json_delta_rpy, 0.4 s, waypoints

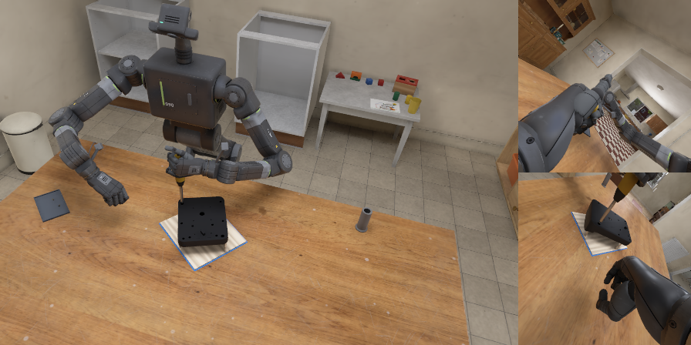R 478 -77 102, 0 0 -100, -1 100 0, 4, tips 18 34 107, 18 61 108, 6 43 74, -10 41 66, -21 39 59. L 364 81 299, -32 -94 12, -94 29 -19, 0, tips 67 -94 79, 21 -34 68, 6 -30 60, -11 -25 55, -29 -43 71. Base. Camera 1317 625 1126, -75 -17 -65, -27 96 7

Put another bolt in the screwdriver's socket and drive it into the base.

{"right": {"position": {"x": 0.0, "y": -0.1, "z": 0.2}, "thumb": {"thumb_x": 0.0, "thumb_y": 0.1, "thumb_z": 0.0}, "index": {"index_x": -0.1, "index_y": -0.3, "index_z": -0.2}, "middle": {"middle_x": -0.3, "middle_y": 0.4, "middle_z": 0.2}, "ring": {"ring_x": 0.0, "ring_y": 0.0, "ring_z": 0.1}, "little": {"little_x": 0.2, "little_y": 0.1, "little_z": 0.0}}, "left": {"position": {"x": 0.2, "y": -0.7, "z": -6.2}, "rotation": {"roll": 0.1, "pitch": -0.3, "yaw": 0.0}, "grip": 0.01, "thumb": {"thumb_x": -3.3, "thumb_y": -1.5, "thumb_z": 0.2}, "index": {"index_x": 0.4, "index_y": -1.2, "index_z": -4.3}, "middle": {"middle_x": -0.1, "middle_y": -2.9, "middle_z": -2.5}, "ring": {"ring_x": -0.3, "ring_y": -3.0, "ring_z": -4.2}, "little": {"little_x": 0.0, "little_y": 0.4, "little_z": -1.4}}}
